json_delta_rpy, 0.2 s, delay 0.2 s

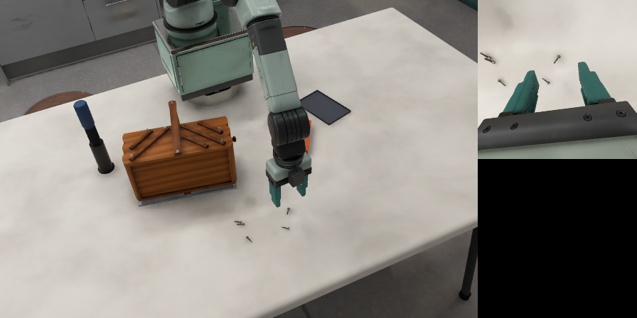R 593 -6 68, 0 0 -100, -5 100 0, 60. Camera 1240 -337 920, -67 22 -70, 39 92 -8

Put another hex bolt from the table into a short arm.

{"arm": {"position": {"x": 0.0, "y": 0.3, "z": -0.5}}}
